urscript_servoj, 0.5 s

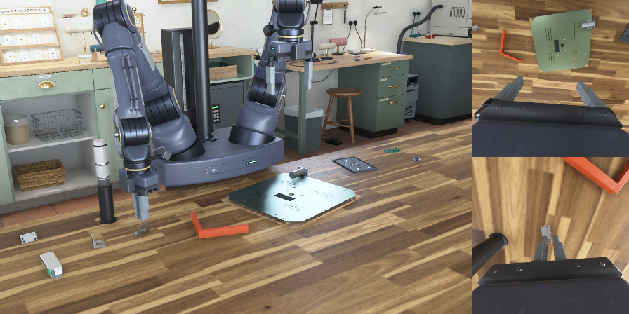R joints 27 24 -7 116 -26 33 -117, 348 -394 56, 0 1 -100, 96 27 0, 12. L joints -39 31 -5 71 -14 90 37, 445 11 360, 0 0 -100, 0 100 0, 110. Torso joints 481. Base. Camera 1546 -836 614, -81 50 -31, 53 85 -2
servoj([0.4627, 0.4109, -0.1171, 2.0207, -0.4529, 0.5728, -2.0397]) # right
rq_move(228) # right
servoj([-0.6889, 0.5374, -0.0797, 1.2357, -0.2433, 1.5769, 0.6402]) # left
rq_move(0) # left
set_torso([0.481])
set_base([0.000, 0.000, 0.0000])

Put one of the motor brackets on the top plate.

servoj([0.4624, 0.4241, -0.1203, 2.0198, -0.4571, 0.5581, -2.0327]) # right
